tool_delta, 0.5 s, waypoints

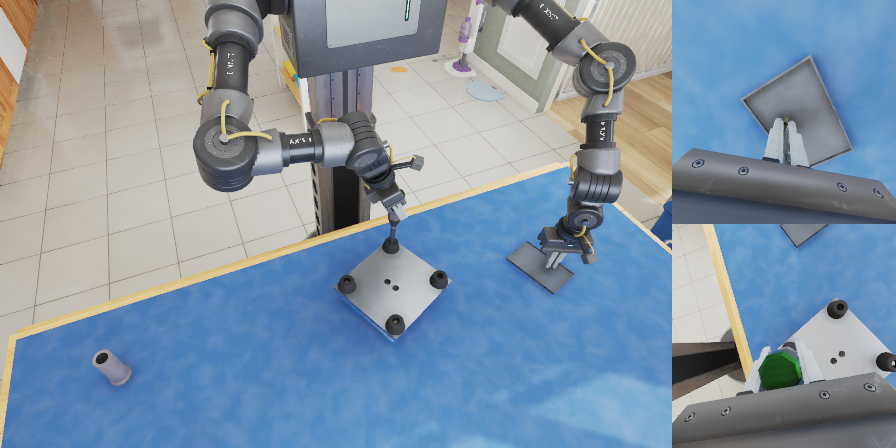R 135 720 671, 41 91 11, 27 0 -96, 33. L 556 911 643, 0 100 0, -100 0 10, 4. Base. Camera 929, -2 75 66, 100 2 0

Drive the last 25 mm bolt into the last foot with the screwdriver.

R510501476500500500467 L502519460493509506502 B500500500
